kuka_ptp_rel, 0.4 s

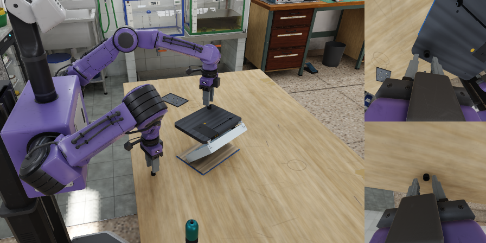R joints 121 -1 52 109 -51 -55 82, 354 40 43, 0 0 -100, 39 -92 0, 34. L joints 129 4 9 60 14 -84 -9, 637 227 206, 0 0 -100, -64 -77 0, 34. Torso joints 682. Base. Camera 292 -844 827, 17 82 -55, 98 -22 -1

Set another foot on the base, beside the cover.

R: PTP_REL {A1 -2.10, A2 -0.89, A3 -1.38, A4 -0.72, A5 -2.75, A6 1.56, A7 0.79}
L: PTP_REL {A1 9.03, A2 5.38, A3 -7.09, A4 15.27, A5 -3.12, A6 8.76, A7 1.33}
SET_torso({t1 1.1})
